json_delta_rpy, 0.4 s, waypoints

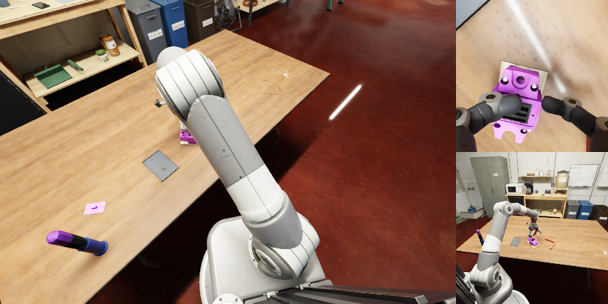R 649 227 73, -5 5 -100, 100 1 -4, 24, tips 0 -25 158, 30 125 157, 0 22 160, -30 121 161. Base. Camera 10 143 731, 56 -11 -82, -19 -98 0

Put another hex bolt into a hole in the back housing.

{"arm": {"position": {"x": -0.4, "y": -2.9, "z": 4.6}, "rotation": {"roll": 4.7, "pitch": -2.3, "yaw": -0.2}, "thumb": {"thumb_x": 0.0, "thumb_y": -0.3, "thumb_z": 0.2}, "index": {"index_x": 0.0, "index_y": -0.7, "index_z": 0.6}, "middle": {"middle_x": 0.0, "middle_y": 0.2, "middle_z": -0.1}, "ring": {"ring_x": 0.0, "ring_y": 4.3, "ring_z": -4.3}}}
